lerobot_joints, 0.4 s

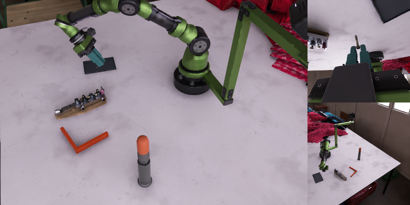R joints 11 50 -26 73 -23 122 -47, 367 -163 99, -49 33 -81, -56 -83 1, 11. Camera 510 875 858, -25 -67 -70, -93 35 -1
{"j1.pos": 10.8, "j2.pos": 50.0, "j3.pos": -26.4, "j4.pos": 72.7, "j5.pos": -23.2, "j6.pos": 122.0, "j7.pos": -46.9, "grip.pos": 12}

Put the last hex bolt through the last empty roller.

{"j1.pos": 20.2, "j2.pos": 59.1, "j3.pos": -17.6, "j4.pos": 60.1, "j5.pos": -30.2, "j6.pos": 154.3, "j7.pos": -45.4, "grip.pos": 9}
